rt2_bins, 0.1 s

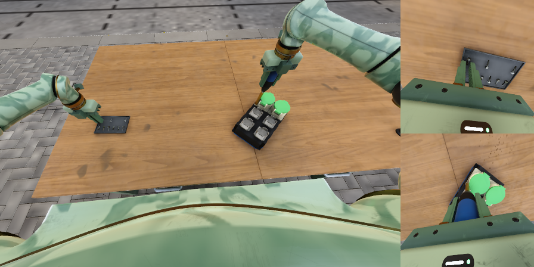R 538 -312 181, 2 -2 -100, 0 -100 2, 36. L 529 448 24, 0 0 -100, -7 -100 0, 9. Base. Camera 139 -5 564, 45 -4 -89, -9 -100 0

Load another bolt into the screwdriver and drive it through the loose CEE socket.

0 128 128 128 128 128 128 194 127 127 128 128 128 128 233 128 128 128
